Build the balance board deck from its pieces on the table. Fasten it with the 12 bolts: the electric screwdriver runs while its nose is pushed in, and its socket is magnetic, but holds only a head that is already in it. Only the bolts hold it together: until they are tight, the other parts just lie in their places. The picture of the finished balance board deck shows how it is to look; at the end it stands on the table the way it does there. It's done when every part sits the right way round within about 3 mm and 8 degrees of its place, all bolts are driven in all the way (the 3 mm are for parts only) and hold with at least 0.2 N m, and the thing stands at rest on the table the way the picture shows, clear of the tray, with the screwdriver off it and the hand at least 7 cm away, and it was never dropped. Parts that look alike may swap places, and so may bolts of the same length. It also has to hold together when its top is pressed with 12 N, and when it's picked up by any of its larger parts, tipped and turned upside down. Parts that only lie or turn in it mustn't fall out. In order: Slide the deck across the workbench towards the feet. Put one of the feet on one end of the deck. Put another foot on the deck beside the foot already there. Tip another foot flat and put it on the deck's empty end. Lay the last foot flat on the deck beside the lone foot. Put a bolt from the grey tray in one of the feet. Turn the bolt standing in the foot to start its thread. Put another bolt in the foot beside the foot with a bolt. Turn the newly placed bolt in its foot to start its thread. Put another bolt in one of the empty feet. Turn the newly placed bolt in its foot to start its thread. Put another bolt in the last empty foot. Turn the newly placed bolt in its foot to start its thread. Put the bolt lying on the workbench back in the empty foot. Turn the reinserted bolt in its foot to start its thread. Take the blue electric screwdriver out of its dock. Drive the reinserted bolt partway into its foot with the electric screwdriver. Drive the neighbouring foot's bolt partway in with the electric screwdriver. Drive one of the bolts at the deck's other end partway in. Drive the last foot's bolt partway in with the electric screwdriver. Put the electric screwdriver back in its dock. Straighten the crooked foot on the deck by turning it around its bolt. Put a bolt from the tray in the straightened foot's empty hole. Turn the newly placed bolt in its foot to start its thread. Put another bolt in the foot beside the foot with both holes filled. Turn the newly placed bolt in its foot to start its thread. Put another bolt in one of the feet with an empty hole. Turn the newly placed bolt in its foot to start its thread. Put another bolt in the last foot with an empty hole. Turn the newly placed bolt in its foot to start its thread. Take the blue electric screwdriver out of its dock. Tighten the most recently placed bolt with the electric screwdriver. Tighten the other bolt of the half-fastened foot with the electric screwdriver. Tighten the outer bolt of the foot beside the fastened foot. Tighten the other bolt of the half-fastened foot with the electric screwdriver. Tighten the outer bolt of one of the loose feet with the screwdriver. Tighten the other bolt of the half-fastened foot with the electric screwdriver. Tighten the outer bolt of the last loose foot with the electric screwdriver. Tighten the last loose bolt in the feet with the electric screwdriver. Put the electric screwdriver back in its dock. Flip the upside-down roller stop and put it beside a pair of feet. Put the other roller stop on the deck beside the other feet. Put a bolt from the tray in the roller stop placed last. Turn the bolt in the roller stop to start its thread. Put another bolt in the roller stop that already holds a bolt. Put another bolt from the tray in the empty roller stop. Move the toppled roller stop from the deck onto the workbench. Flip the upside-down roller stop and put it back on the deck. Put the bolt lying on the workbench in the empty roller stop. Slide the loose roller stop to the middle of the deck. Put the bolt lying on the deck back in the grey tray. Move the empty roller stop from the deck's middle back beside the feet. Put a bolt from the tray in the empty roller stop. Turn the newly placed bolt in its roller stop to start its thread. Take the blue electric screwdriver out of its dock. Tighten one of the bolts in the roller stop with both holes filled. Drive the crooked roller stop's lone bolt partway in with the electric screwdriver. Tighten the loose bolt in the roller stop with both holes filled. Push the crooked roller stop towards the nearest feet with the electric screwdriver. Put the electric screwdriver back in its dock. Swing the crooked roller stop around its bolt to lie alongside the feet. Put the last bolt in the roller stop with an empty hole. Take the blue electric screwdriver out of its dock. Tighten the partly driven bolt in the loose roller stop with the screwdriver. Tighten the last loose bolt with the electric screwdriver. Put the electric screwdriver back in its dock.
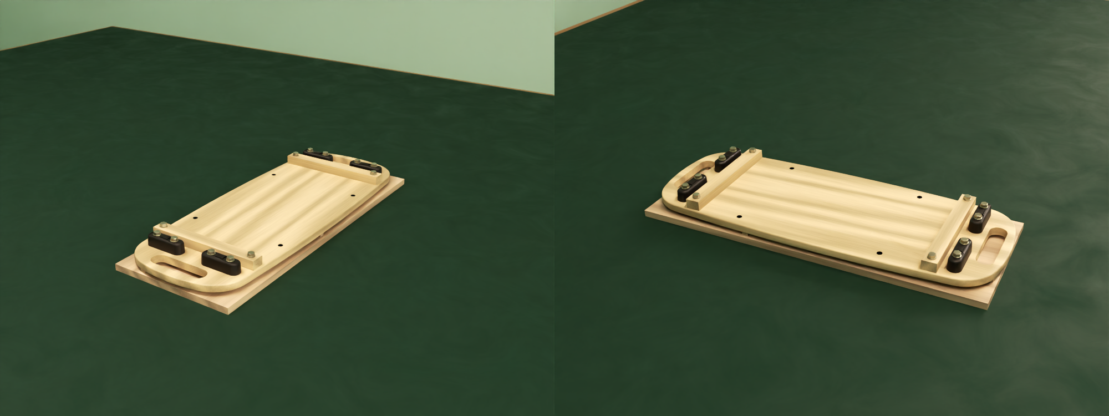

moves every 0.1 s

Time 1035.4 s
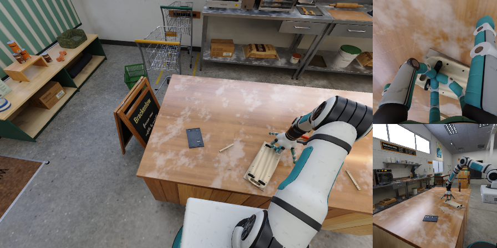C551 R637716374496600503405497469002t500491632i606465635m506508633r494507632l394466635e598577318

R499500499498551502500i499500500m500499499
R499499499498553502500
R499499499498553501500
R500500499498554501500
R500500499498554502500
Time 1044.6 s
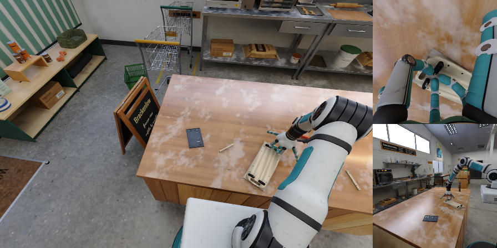C551 R637716374496600503413498451017t500483632i613464629m509513632r491513633l387463629e598577318

hold
hold
R500499500t500503500m499498500r502497500
Rt500504500m498496500r503496500
Rt500504500r503496500
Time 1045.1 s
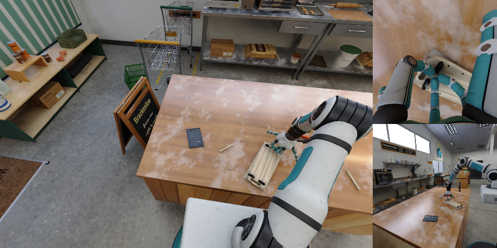C551 R637716375497600504413499451011t500486632i613464629m508511632r492511633l387463629e598577318

Rt500504500m497496500r503496499
Rt500504501m497496500r503496500
Rt500504501m497496500r503496500
Rt500505501m498498500r500500499
R500499499t500505500m500500499r500501499
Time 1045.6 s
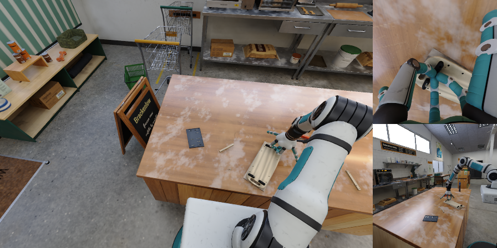C551 R637716375497600504413499451003t500492634i613464629m506508634r493508633l387463629e598577318

Rt500501498i499500502m498498498r503498498l502500502
Ri497501503l504501503
Ri495501505r503497499
Ri497501503r502498499l503501503
Rl503501503
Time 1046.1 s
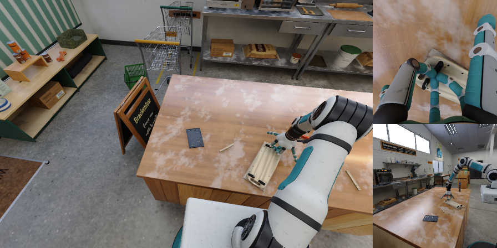C551 R637716374497600504413499451002t500491632i609465633m506508633r494507633l390464632e598577318

Ri500500499m498499498
Rl501501501
hold
Ri498501502
Rl501500500
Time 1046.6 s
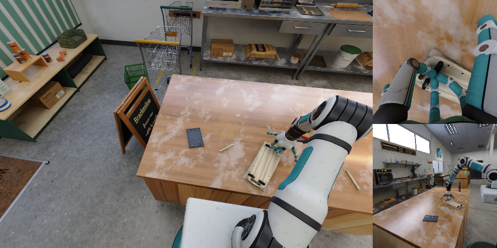C551 R637716374497600504413499451002t500491632i608465633m506508633r494507633l392465634e598577318

hold
R500500499500502500500l502500501
R500500499499520501500l501500501
R500499499498540502500
R500499499498550502500
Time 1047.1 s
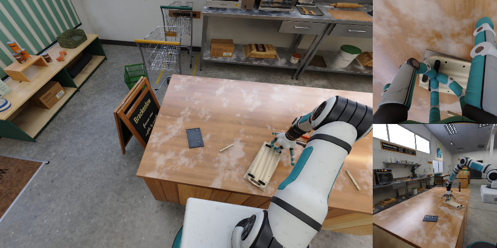C551 R637716374496600503401497488002t500491632i606466635m507508633r495507633l394465635e598577318

R500500499498551501500
R499500499498552501500r501498499
R499499498498553502500m498498498
R499499499498553502500r500499500
R500500499498553502500
